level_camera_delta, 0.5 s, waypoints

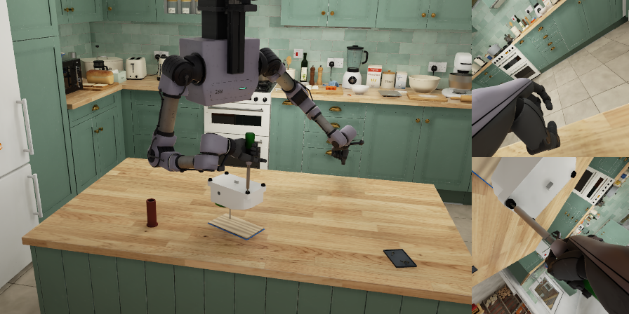R 116 555 1569, 98 13 -12, 7 33 94, 0, tips 33 78 94, 26 110 122, 5 36 68, -11 31 66, -25 27 67. L 580 827 2261, 0 100 0, 2 0 -100, 11, tips 16 -28 108, 22 -64 110, 5 -44 74, -11 -40 66, -27 -38 59. Base. Camera 901, 0 33 94, 100 -1 0

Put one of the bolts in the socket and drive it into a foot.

R500503499500500501500t500500499i500500499m500507490r499509483l498511478 L500500500500500500501t500501500i500500500m500500500r500500500l500500500 B500500500
